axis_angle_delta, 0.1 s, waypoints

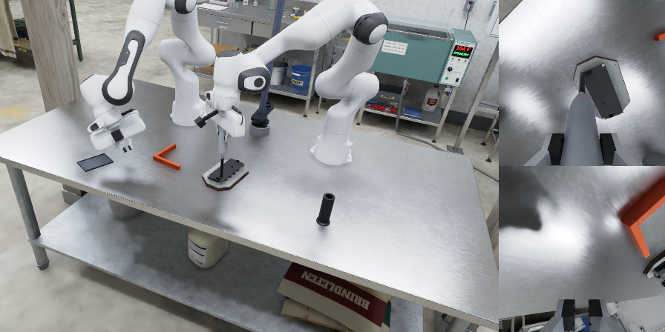R 535 -357 83, 0 50 -87, -60 69 40, 12. L 498 26 226, 1 -1 -100, -57 -82 0, 32. Camera 1554 472 842, -80 -26 -54, -36 93 8

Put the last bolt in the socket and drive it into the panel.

right position: 0.5 -1.7 -0.4; rotation: -0.38 -0.44 0.81 15.3
left position: 0.0 0.0 0.1; rotation: -0.07 0.02 1.00 0.1; gripper: 0.0
